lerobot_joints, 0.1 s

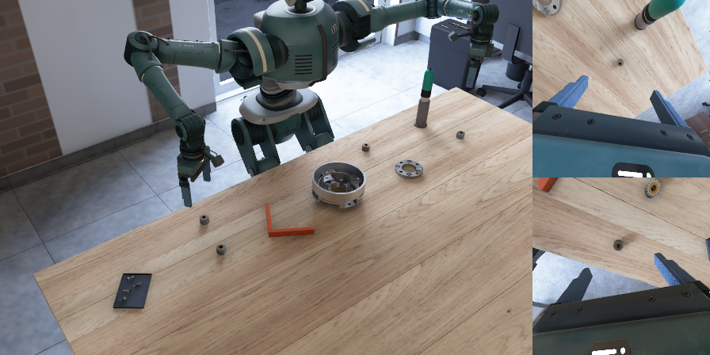R joints 49 116 -69 116 -81 68 -32, 244 -528 128, 0 0 -100, 56 -83 0, 110. L joints 100 81 -85 103 -85 104 -123, 392 437 243, 0 0 -100, -56 83 0, 110. Torso joints 348. Base. Camera 1379 -1078 1130, -65 45 -61, 58 81 -2
{"right_j1.pos": 49.2, "right_j2.pos": 116.1, "right_j3.pos": -69.0, "right_j4.pos": 116.1, "right_j5.pos": -81.4, "right_j6.pos": 68.0, "right_j7.pos": -32.3, "right_grip.pos": 100, "left_j1.pos": 99.6, "left_j2.pos": 80.9, "left_j3.pos": -84.6, "left_j4.pos": 103.1, "left_j5.pos": -84.9, "left_j6.pos": 104.2, "left_j7.pos": -123.4, "left_grip.pos": 100, "t1.pos": 347.8, "forward.pos": 0.0, "left.pos": 0.0, "turn_left.pos": 0.0}

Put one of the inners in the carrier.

{"right_j1.pos": 49.0, "right_j2.pos": 115.9, "right_j3.pos": -69.5, "right_j4.pos": 116.0, "right_j5.pos": -81.7, "right_j6.pos": 67.4, "right_j7.pos": -32.1, "right_grip.pos": 64, "left_j1.pos": 98.9, "left_j2.pos": 81.2, "left_j3.pos": -84.9, "left_j4.pos": 103.4, "left_j5.pos": -85.2, "left_j6.pos": 103.2, "left_j7.pos": -123.4, "left_grip.pos": 64, "t1.pos": 347.7, "forward.pos": -0.1, "left.pos": -0.2, "turn_left.pos": 0.0}
